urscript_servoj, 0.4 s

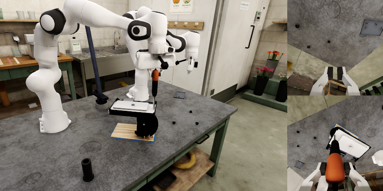R joints 51 12 -12 93 2 74 -121, 541 46 398, 0 0 -100, -34 -94 0, 34. L joints -45 -26 24 148 12 57 4, 434 501 300, 0 0 -100, -57 82 0, 9. Camera 1133 -550 649, -69 60 -41, 65 76 2
servoj([0.8837, 0.2175, -0.2031, 1.6225, 0.0397, 1.2986, -2.1147]) # right
rq_move(146) # right
servoj([-0.7900, -0.4524, 0.4130, 2.5827, 0.2146, 0.9882, 0.0782]) # left
rq_move(228) # left

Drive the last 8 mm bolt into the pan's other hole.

servoj([0.8833, 0.2152, -0.2026, 1.6184, 0.0393, 1.3027, -2.1143]) # right
rq_move(178) # right
rq_move(225) # left
